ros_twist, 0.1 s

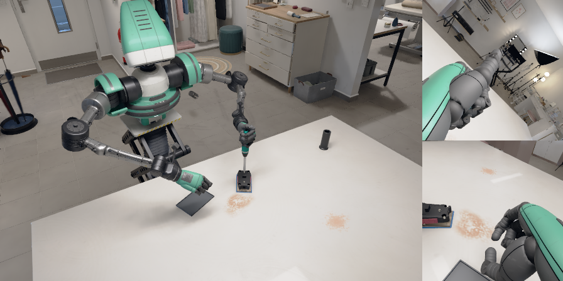R 560 -64 877, -9 50 -86, 90 42 15, 4, tips 18 33 107, 18 61 108, 7 43 74, -10 40 66, -22 39 59. L 562 123 1023, 34 -94 1, -94 -34 -5, 0, tips 66 -95 80, 22 -35 64, 5 -34 67, -11 -28 57, -27 -36 69. Base. Camera 1316 -553 1738, -67 47 -58, 60 80 -4

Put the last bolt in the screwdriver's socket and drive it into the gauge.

right_twist: {linear: {x: 0.000, y: 0.000, z: 0.000}, angular: {x: 0.00, y: 0.00, z: 0.00}}
right_gripper: {position: 0.004}
right_thumb: {thumb_x: 0.000, thumb_y: 0.000, thumb_z: 0.000}
right_index: {index_x: 0.000, index_y: 0.000, index_z: 0.000}
right_middle: {middle_x: 0.000, middle_y: 0.000, middle_z: 0.000}
right_ring: {ring_x: 0.000, ring_y: 0.000, ring_z: 0.000}
right_little: {little_x: 0.000, little_y: 0.000, little_z: 0.000}
left_twist: {linear: {x: 0.000, y: 0.000, z: 0.000}, angular: {x: 0.00, y: 0.00, z: 0.00}}
left_gripper: {position: 0.000}
left_thumb: {thumb_x: 0.000, thumb_y: 0.000, thumb_z: 0.000}
left_index: {index_x: 0.000, index_y: 0.000, index_z: 0.000}
left_middle: {middle_x: 0.000, middle_y: 0.000, middle_z: 0.000}
left_ring: {ring_x: 0.000, ring_y: 0.000, ring_z: 0.000}
left_little: {little_x: 0.000, little_y: 0.000, little_z: 0.000}
cmd_vel: {linear: {x: 0.000, y: 0.000}, angular: {z: 0.00}}
